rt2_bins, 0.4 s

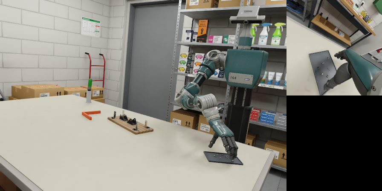R 522 89 43, 1 0 -100, 25 97 0, 96, tips 15 -13 123, 21 104 125, 4 106 126, -12 107 121, -28 104 102. Base. Camera 1480 337 420, -79 -58 -18, -60 79 9

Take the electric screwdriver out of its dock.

0 126 121 138 123 125 123 0 128 128 128 128 128 128 128 128 128 128 128 128 128 128 128 128 128 128
